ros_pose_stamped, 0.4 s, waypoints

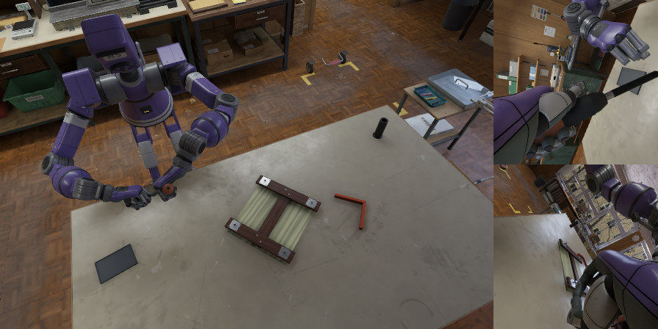R 552 -100 159, 41 29 -86, -9 96 28, 0, tips 18 39 106, 19 52 108, 6 45 64, -10 43 57. L 681 3 299, 64 -16 -75, 7 99 -15, 0, tips 65 -96 79, 21 -30 71, 5 -26 63, -11 -25 56. Base. Camera 1227 100 1119, -58 19 -79, 37 93 -5
right_pose: {position: {x: 0.5519, y: -0.1002, z: 0.1594}, orientation: {x: -0.015, y: 0.965, z: 0.149, w: 0.214}}
right_gripper: {position: 0.0000}
right_thumb: {thumb_x: 0.0178, thumb_y: 0.0395, thumb_z: 0.1062}
right_index: {index_x: 0.0195, index_y: 0.0522, index_z: 0.1078}
right_middle: {middle_x: 0.0062, middle_y: 0.0448, middle_z: 0.0643}
right_ring: {ring_x: -0.0098, ring_y: 0.0430, ring_z: 0.0566}
left_pose: {position: {x: 0.6813, y: 0.0030, z: 0.2986}, orientation: {x: 0.008, y: 0.935, z: -0.082, w: 0.346}}
left_gripper: {position: 0.0000}
left_thumb: {thumb_x: 0.0648, thumb_y: -0.0958, thumb_z: 0.0790}
left_index: {index_x: 0.0213, index_y: -0.0298, index_z: 0.0707}
left_middle: {middle_x: 0.0054, middle_y: -0.0257, middle_z: 0.0634}
left_ring: {ring_x: -0.0112, ring_y: -0.0249, ring_z: 0.0560}
base: {forward: 0.0000, left: 0.0000, turn_left: 0.000}

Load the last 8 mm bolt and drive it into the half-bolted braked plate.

right_pose: {position: {x: 0.5421, y: -0.0744, z: 0.1620}, orientation: {x: -0.134, y: 0.926, z: 0.223, w: 0.274}}
right_thumb: {thumb_x: 0.0181, thumb_y: 0.0424, thumb_z: 0.1046}
right_index: {index_x: 0.0201, index_y: 0.0484, index_z: 0.1056}
right_ring: {ring_x: -0.0098, ring_y: 0.0423, ring_z: 0.0569}
left_pose: {position: {x: 0.6763, y: -0.0075, z: 0.2914}, orientation: {x: 0.015, y: 0.938, z: -0.092, w: 0.335}}
left_thumb: {thumb_x: 0.0643, thumb_y: -0.0963, thumb_z: 0.0798}
left_index: {index_x: 0.0214, index_y: -0.0296, index_z: 0.0686}
left_middle: {middle_x: 0.0057, middle_y: -0.0289, middle_z: 0.0606}
left_ring: {ring_x: -0.0113, ring_y: -0.0274, ring_z: 0.0519}
